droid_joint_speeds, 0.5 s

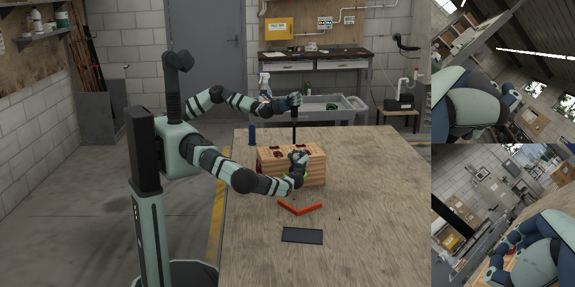R joints 80 88 73 108 -30 -30 0, 483 -277 208, 9 98 17, 100 -9 2, 0, tips 15 30 90, 17 40 91, 6 38 53, -8 36 47. L joints 121 -13 62 69 -31 25 36, 465 -324 455, -29 -91 31, -95 22 -23, 0, tips 33 -54 86, 16 -30 64, 5 -28 61, -8 -26 55. Torso joints 599. Base. Camera -539 -1699 892, 39 85 -34, 90 -43 -5

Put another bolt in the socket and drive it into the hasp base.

[0.00, 0.01, 0.00, 0.01, 0.01, 0.02, -0.01, 1.00, 0.000, 0.000, 0.000, 0.000, 0.000, 0.000, 0.000, 0.000, 0.000, 0.000, 0.000, 0.000, -0.05, -0.02, -0.05, 0.02, -0.06, 0.06, -0.06, 1.00, 0.000, 0.000, 0.000, 0.000, 0.000, 0.000, 0.000, 0.000, 0.000, 0.000, 0.000, 0.000, 0.000, 0.000, 0.000, 0.000]
